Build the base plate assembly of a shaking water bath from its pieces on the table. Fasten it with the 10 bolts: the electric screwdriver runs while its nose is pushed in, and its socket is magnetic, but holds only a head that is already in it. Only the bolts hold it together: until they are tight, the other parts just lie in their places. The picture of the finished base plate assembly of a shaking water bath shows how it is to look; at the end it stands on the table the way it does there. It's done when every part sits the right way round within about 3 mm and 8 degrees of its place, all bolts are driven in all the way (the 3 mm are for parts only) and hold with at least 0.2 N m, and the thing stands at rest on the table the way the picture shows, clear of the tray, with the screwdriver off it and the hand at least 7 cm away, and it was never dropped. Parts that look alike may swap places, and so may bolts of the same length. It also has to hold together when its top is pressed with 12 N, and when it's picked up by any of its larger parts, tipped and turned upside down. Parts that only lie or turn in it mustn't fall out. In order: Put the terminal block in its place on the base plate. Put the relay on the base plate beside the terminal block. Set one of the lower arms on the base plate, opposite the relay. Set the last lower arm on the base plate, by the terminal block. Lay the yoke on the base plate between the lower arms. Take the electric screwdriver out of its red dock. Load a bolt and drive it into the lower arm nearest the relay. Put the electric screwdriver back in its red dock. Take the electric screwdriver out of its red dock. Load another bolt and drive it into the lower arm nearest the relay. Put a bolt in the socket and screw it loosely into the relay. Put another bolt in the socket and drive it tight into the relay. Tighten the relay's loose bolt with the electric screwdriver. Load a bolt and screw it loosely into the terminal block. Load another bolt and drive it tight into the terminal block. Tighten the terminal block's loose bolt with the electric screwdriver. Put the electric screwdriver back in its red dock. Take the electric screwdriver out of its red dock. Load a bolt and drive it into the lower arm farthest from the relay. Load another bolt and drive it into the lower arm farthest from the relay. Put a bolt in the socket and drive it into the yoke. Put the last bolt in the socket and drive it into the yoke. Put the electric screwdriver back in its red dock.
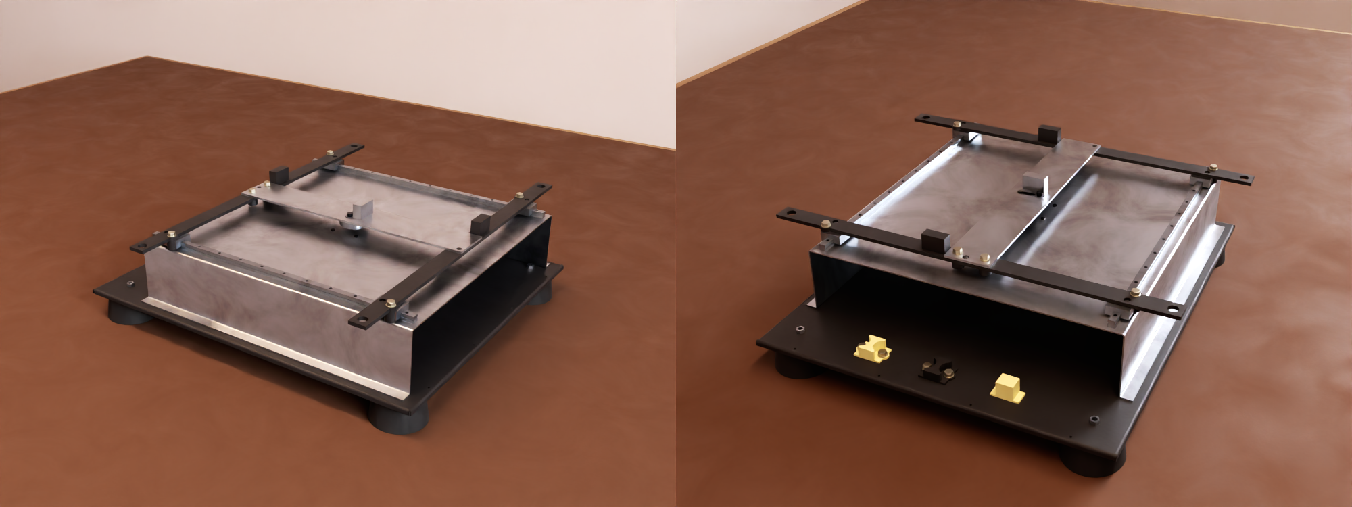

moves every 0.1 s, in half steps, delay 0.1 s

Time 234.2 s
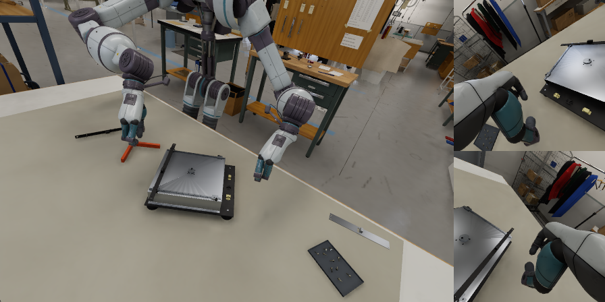C537 R438616401500600496498496400010t525537633i526580636m509555593e357556513 L550625385500600499549501587028t524476634i525408635m509445593e593600512

R419452534 L415510553501508502500
R421458535e439466549 L415510553501508502500
R418456535 L413508552501508502500
R415458535504498499500 L413506552501508502500
R414458533e448460557 L412506553500508503500e469522522
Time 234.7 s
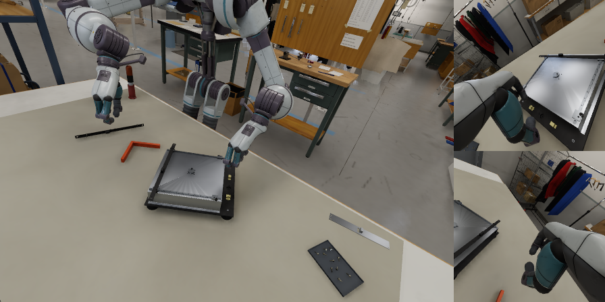C537 R413603413500600497499497400010t525537633i526580636m509555593e340547528 L525628402500600499555500583029t524476634i525408635m509445593e587605520

R417460534 L412508553498506501500
R422460537 L413510555500506500500
R423458539e461464560 L414508556501508502500
R422458537 L416506555501508502500
R424460533503502500500 L416506555500508500500e463522517
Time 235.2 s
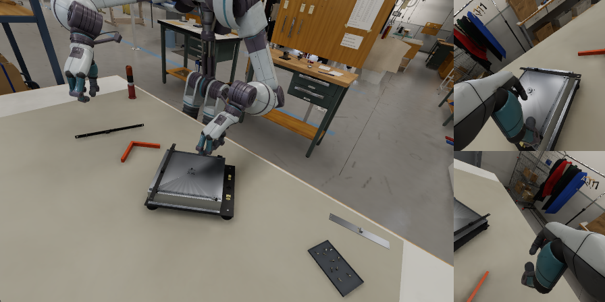C537 R391592423500600498499498400010t525537633i526580636m509555593e328538545 L501630417499600499561501579029t524476634i525408635m509445593e579611526

R433466528 L415508553500508500500
R448474521502500499500 L415510550501508502500
R463480514 L415510550501508502500
R478488510 L413510552501508502500e451520516
R490494503 L413508552498508501500
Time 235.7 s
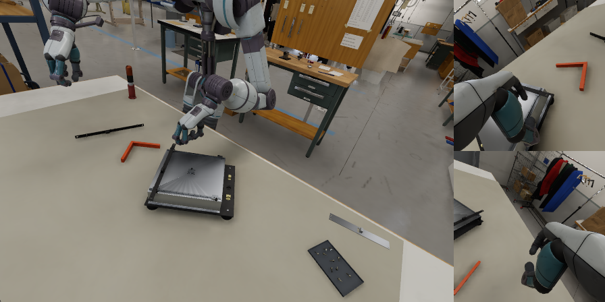C537 R376584429500600499499499400010t525537633i526580636m509555593e322532557 L477632432499600499566501575029t524476634i525408635m509445593e568616529

L415508550498508501500
L416512549501506502500
L415508548501506502500e463516496
L415506550500508500500e481508479
L415508553500508500500e476508483
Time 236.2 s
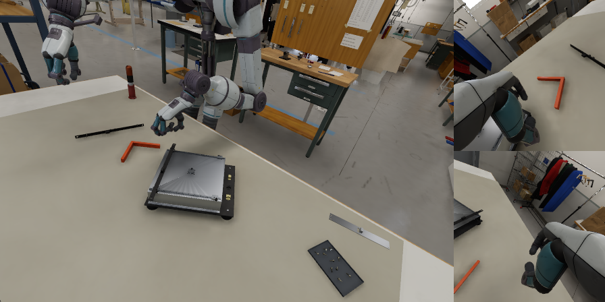C537 R376584429500600500499500400010t525537633i526580636m509555593e321531558 L454635446499600499571502570029t524476634i525408635m509445593e556621532

R500494500500500500500 L412504553500508503500e477508472
L411510556501508502500e470510475
L413510552501508502500e465512472
L411504549500508503500e464508465
L415510553501508502500e466506461
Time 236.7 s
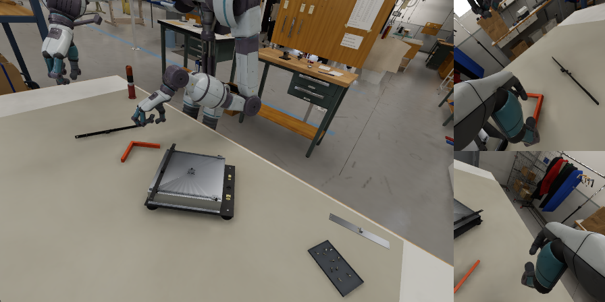C537 R376584430500600500499500400010t525537633i526580636m509555593e321531558 L430637460498600498576502565029t524476634i525408635m509445593e547624525

L416506552500508503500e462506459
L417508554501508502500e461506457
L422510550501508502500e458504457
L429506539500506503500e457502468
L444508532501504502500e467500465
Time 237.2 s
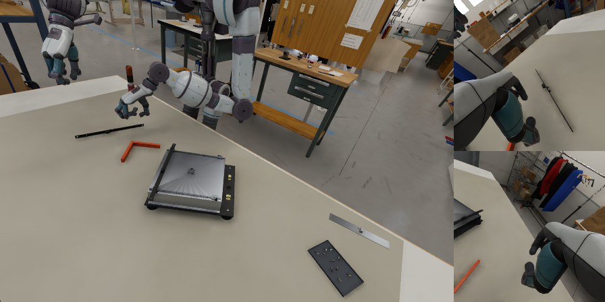C537 R376584430500600500499500400010t525537633i526580636m509555593e321531558 L407639474498600498580503560029t524476634i525408635m509445593e536626514

L460504524501504502500e480498462
L477504513
R502500499
L498500501
L500498500
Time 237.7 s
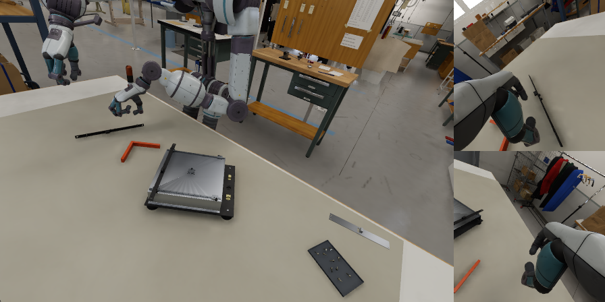C537 R376584429500600500499500400010t525537633i526580636m509555593e321531558 L400640479498600498581503558029t524476634i525408635m509445593e530626509

hold
hold
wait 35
L495504497
L482510491
L469520481e478500482
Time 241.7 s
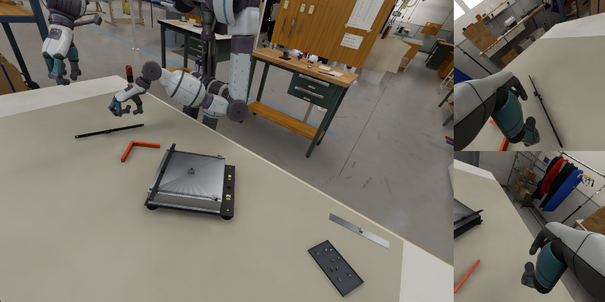C537 R376584430500600500499500400010t525537633i526580636m509555593e321531558 L399640478497600498581503558029t524476634i525408635m509445593e529626509

L457530473e474492449
L447540466e468490438
L438546458e459490446
L444550463e465486441
L457544473e477486452
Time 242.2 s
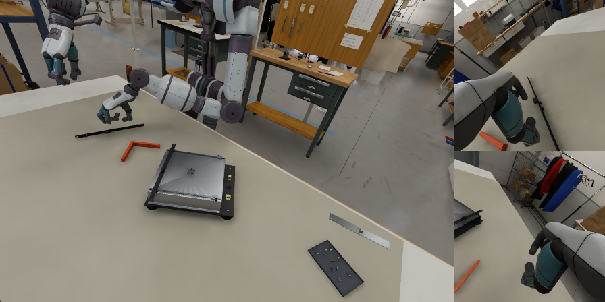C537 R376584429500600500499500400010t525537633i526580636m509555593e321531558 L387649471498600498581503558029t524476634i525408635m509445593e520624497

L476538483
L492530493
L499520498
L500512500
L497508503
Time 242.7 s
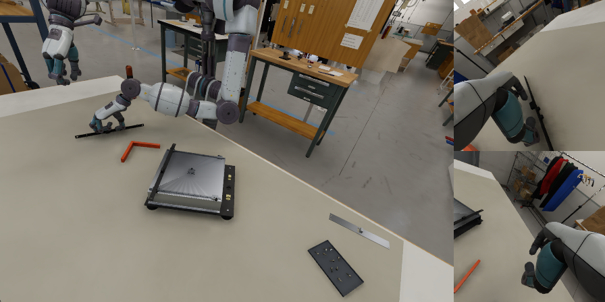C537 R376584430500600500499500400010t525537633i526580636m509555593e321531558 L381659466498600498581503558029t524476634i525408635m509445593e517622492

L494504505
L493500508
L495500509
L495500509
L493500508
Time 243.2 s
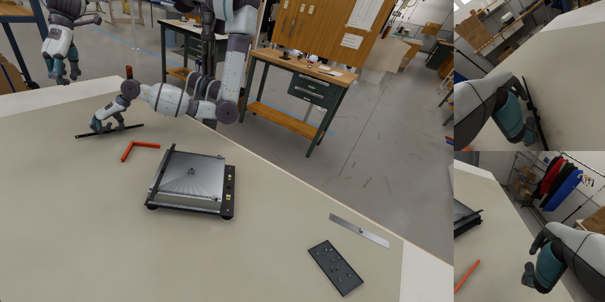C537 R376584430500600500499500400010t525537633i526580636m509555593e321531558 L379660468497600498581503558029t524476633i525408635m509445593e516623493

L493498508e493498495
L493498508e496496483
L493500508e497494480
L495502509e497494480
L495498509
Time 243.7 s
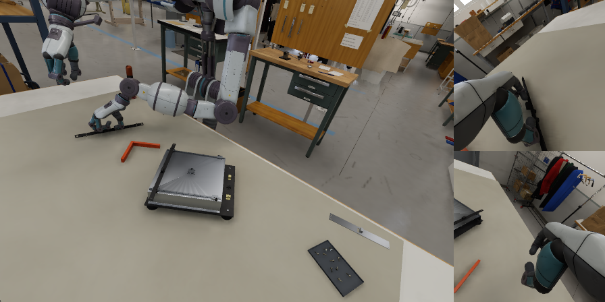C537 R376584430500600500499500400010t525537633i526580636m509555593e321531558 L378660470497600498581503558029t524476633i525408635m509445593e515622491

L496496508
L497486505
L498474501
L507462502t500496500i500503500e501496489
R500500500 L521452507t500493500i500507501
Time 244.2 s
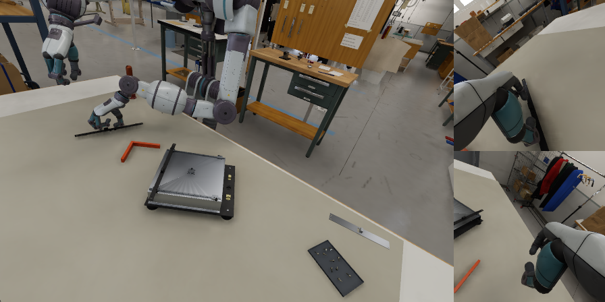C537 R376584430500600500499500400010t525537633i526580636m509555593e321531558 L377657472497600498581503558029t524476633i525408635m509445593e514622489

L543450515t500490500i501510501
L563454521t500492500i501507500
L573460524t501497499i501504498m500500499
L570464523t501491496i502509495m500501496
L555474517t502485494i503515493
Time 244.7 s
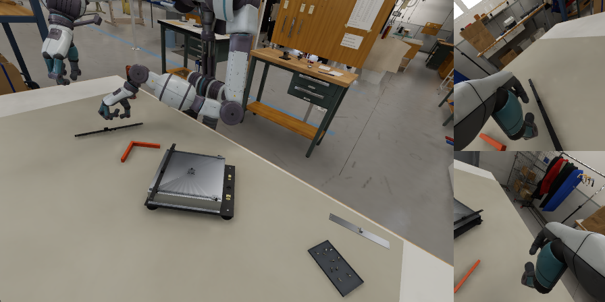C537 R376584430500600500499500400010t525537633i526580636m509555593e321531558 L389644476497600498581504558014t524466633i526418635m509445592e524621489

L537482511t501484494i502515494m500500496e529494495
L519490508t501488496i501510497m500500496
Lt499510505i498490506m500500503
L501502502t498513506m500501504
hold
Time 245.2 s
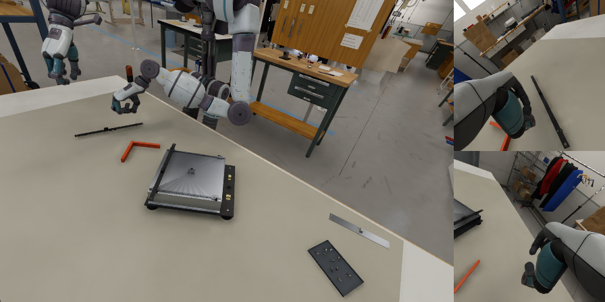C537 R376584430500600500499500400010t525537633i526580636m509555593e321531558 L398639479497600498581504558000t526452628i528432630m509446587e531621489

Li499496502m499499503
hold
hold
hold
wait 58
L490506498
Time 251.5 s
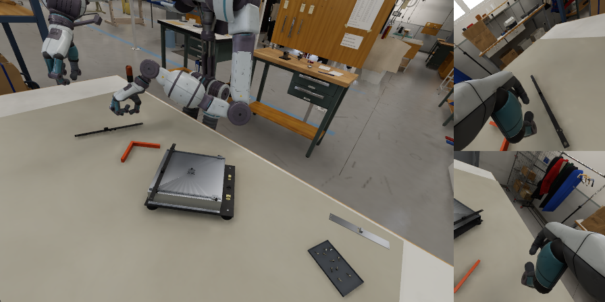C537 R376584430500600500499500400010t525537633i526580636m509555593e321531558 L398639479497600498581503558010t524463633i526420635m508445593e531621489

L478514492
L462522487
L448528483
L438534480
L437540479
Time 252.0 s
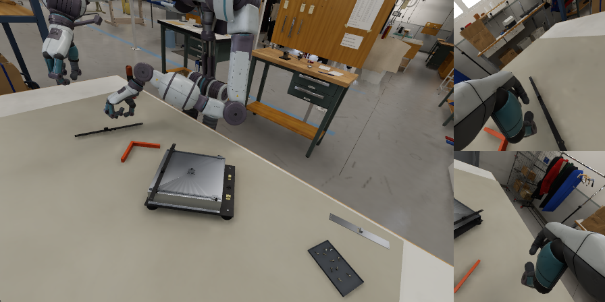C537 R376584430500600500499500400010t525537633i526580636m509555593e321531558 L390644476498600498581503558010t524463633i526420635m508445593e524621489

L437540479
L442536480
L460532486
L479532493e490500498
L493526498
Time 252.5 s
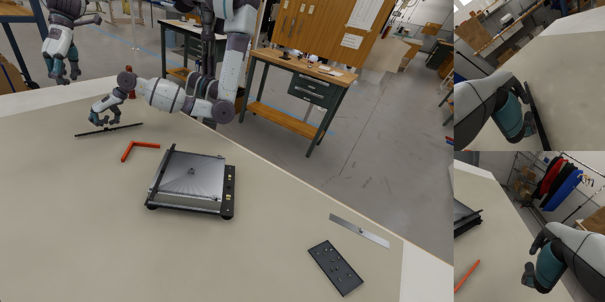C537 R376584430500600500499500400010t525537633i526580636m509555593e321531558 L375654471498600499581502558010t524463633i526420636m508445593e511621489

L499518498
L500510500
L500510500
L500508500
L500506500
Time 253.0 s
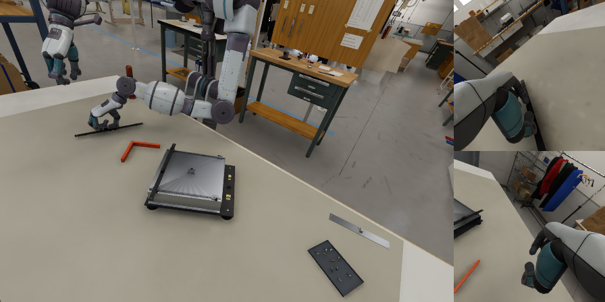C537 R376584430500600500499500400010t525537633i526580636m509555593e321531558 L374659471497600498581503558010t524463633i526420636m508445593e512621489

hold
L501502502
hold
hold
Lt501501501
hold
L500500500
L500498500
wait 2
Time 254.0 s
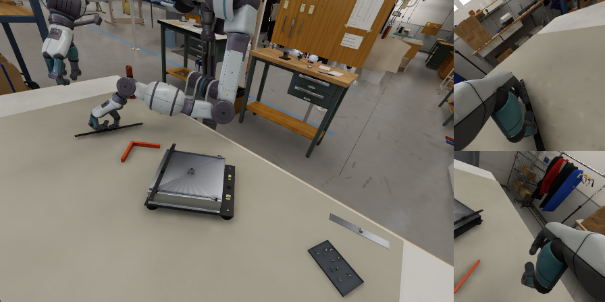C537 R376584430500600500499500400010t525537633i526580636m509555593e321531558 L374659471497600498581503558010t525463634i526420636m508445593e512621489

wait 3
Lt499497500i500503500
Lt500495500i501505500
Li501505500
Lt500497500i501505500
Lt500501499i500502499
Lt500497497i500505497m501500497
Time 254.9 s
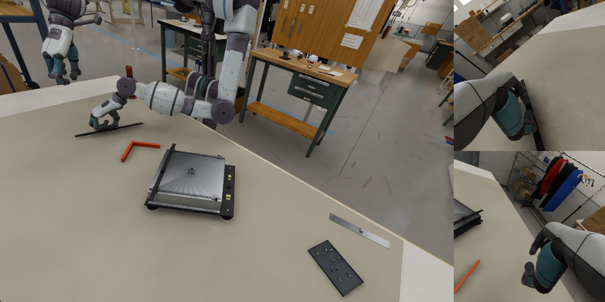C537 R376584430500600500499500400010t525537633i526580636m509555593e321531558 L374659471497600498581503558004t524460634i527425636m508445593e512621489

Lt501492495i501509495m501501496
Lt501490495i502509495
Lt501489496i502510496m500500496
Lm500500496
Lm500500496
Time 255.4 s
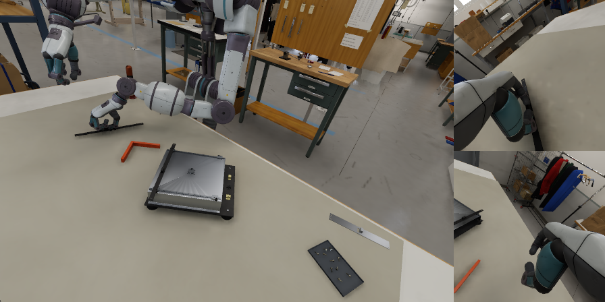C537 R376584430500600500499500400010t525537633i526580636m509555593e321531558 L374659471497600498581503558003t524459632i527426635m509446589e512621489

Lm500500496
Lm500500496
Lm500500496
Lm500500496
Lm500499497
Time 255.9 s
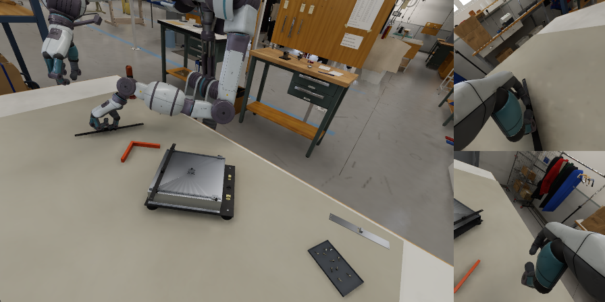C537 R376584430500600500499500400010t525537633i526580636m509555593e321531558 L374659471497600498581503558002t524459633i527426635m509446581e512621489

hold
Lm500498499
hold
L500498500
L500486500
L502472499t502490496
L505454496
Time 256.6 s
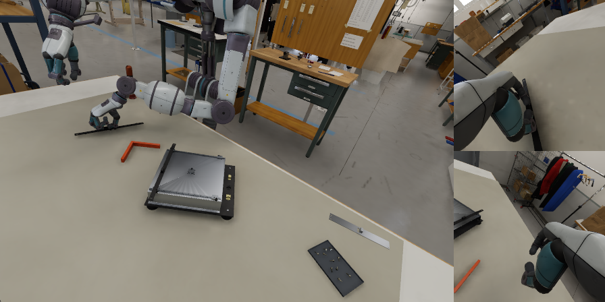C537 R376584430500600500499500400010t525537633i526580636m509555593e321531558 L374657471497600498581504558003t524459633i527426635m509444579e512621489

L514440492500498500500
L537440476500492500500
L560448460500486500500e539494481
L573454454500484500500
L579456452500484497500
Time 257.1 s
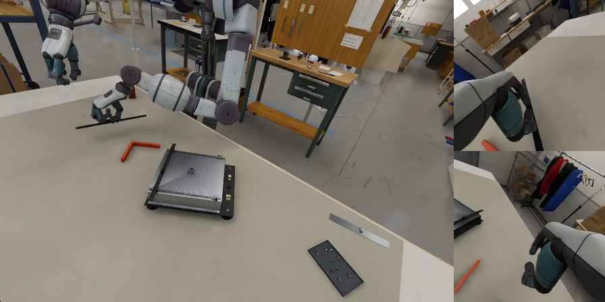C537 R376584430500600500499500400010t525537633i526580636m509555593e321531558 L384643465496600497577504564003t524459633i527426635m509444579e516620486

L580462453500484497500
L579462455500484500500
L580468453499482498500e558488486
L585474450500482497500
L590480449500482497500i502510495
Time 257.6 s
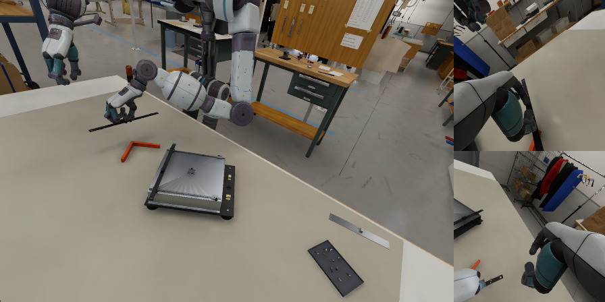C537 R376584430500600500499500400010t525537633i526580636m509555593e321531558 L406633451497600497566505575003t525459633i527426635m509444579e532618483

L589482451500482497500
L586482451500482500500
L585482450500482500500e568478492
L590486449500482497500
L591486447500482497500
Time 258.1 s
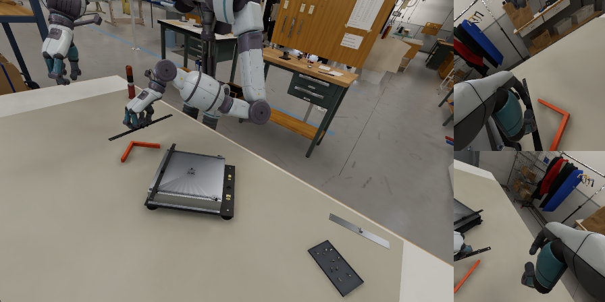C537 R376584430500600500499500400010t525537633i526580636m509555593e321531558 L430628438497600497553504585003t525459633i528426635m509444579e551614481

L591486447499482498500
L591488447499482498500
L591490450500482500500
L589490451500482500500e567466503
L588490450499484498500
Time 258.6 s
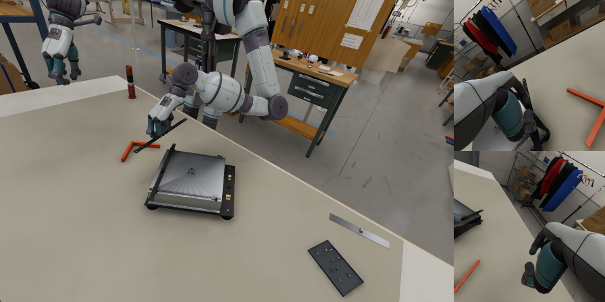C537 R376584430500600500499500400010t525537633i526580636m509555593e321531558 L455624423497600497537504593003t525459633i528426635m509444579e570606482

L587490448499482498500
L587488445499482498500
L587490445500482497500
L588496447499482498500e547466511
L590500449500482500500
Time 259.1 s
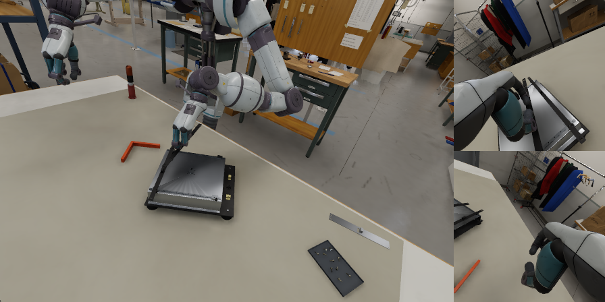C537 R376584430500600500499500400010t525537633i526580636m509555593e321531558 L479622408499600496522504598003t525459633i528426635m509444579e586597484

L590504449500482500500
L590512449499482498500
L585514450499482498500i501511494
L584516451499482498500e525484518
L571524458499486498500
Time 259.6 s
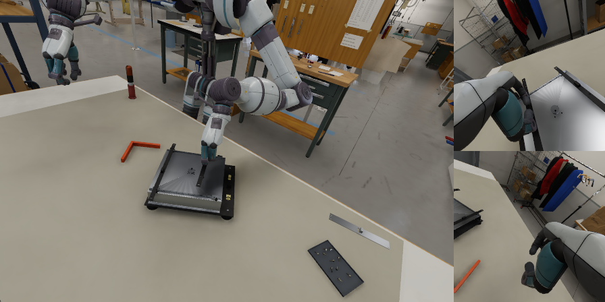C537 R376584430500600500499500400010t525537633i526580636m509555593e321531558 L503624394499600496505504600003t525459633i527426635m509444579e596591490

L555530466499490498500t502490496
L529534482499494498500
L507530492
L497520500
hold
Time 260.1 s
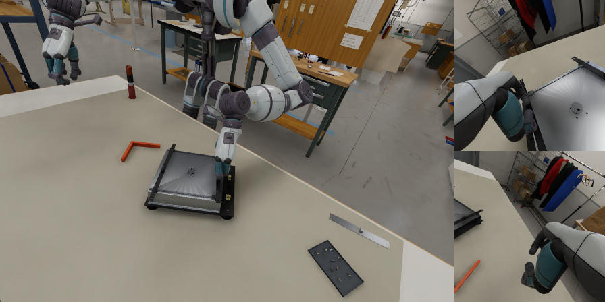C537 R376584430500600500499500400010t525537633i526580636m509555593e321531558 L513632388500600496498504600003t525459633i527426635m509444579e598590494

hold
L500498500
hold
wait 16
L500502500
L500504500500506500500
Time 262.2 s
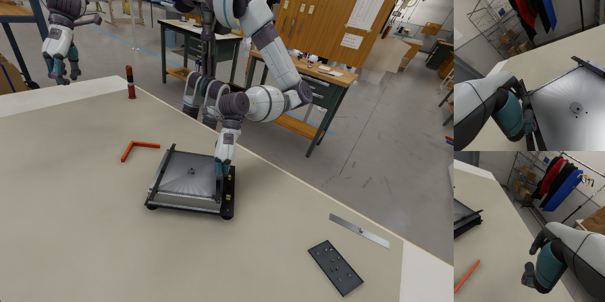C537 R376584430500600500499500400010t525537633i526580636m509555593e321531558 L512633388500600496498504600003t525459633i527426635m509444579e598591494

L500506500500510500500
L502508499500510500500
L502508499500508500500t501491496
hold
L500500500501502502500
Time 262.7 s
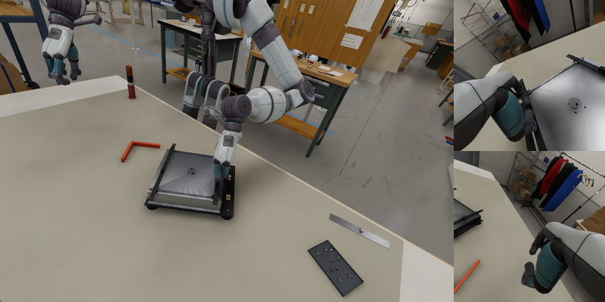C537 R376584430500600500499500400010t525537633i526580636m509555593e321531558 L513635388500600496506504600003t525459633i527426635m509444579e600589494

hold
hold
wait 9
L500500500500498500500
L498502501500494500500
L498506501500492500500
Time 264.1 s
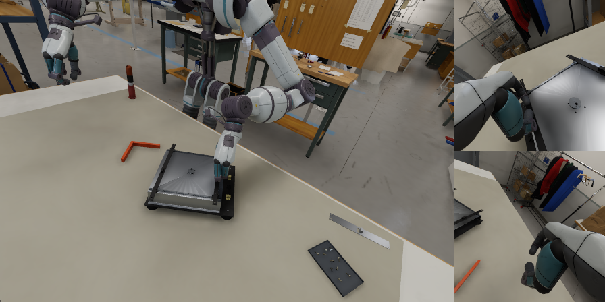C537 R376584430500600500499500400010t525537633i526580636m509555593e321531558 L513635388499600496506504600003t525459633i527427635m509444579e600589494

L498510501500490500500
L500512500500492500500
L500510500500496500500
L500508500
L498508501
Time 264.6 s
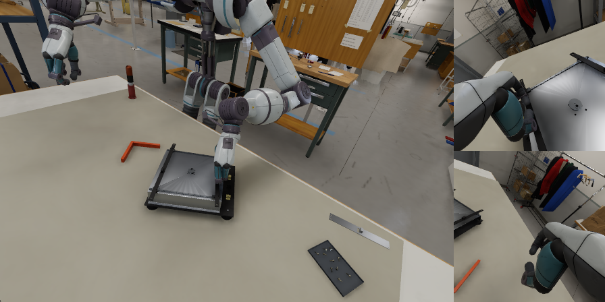C537 R376584430500600500499500400010t525537633i526580636m509555593e321531558 L512637388499600496499504600003t525459633i527427635m509444579e597592496

L498508501e500500497
Re499494498 L500506500
L500506500
L499502498
hold
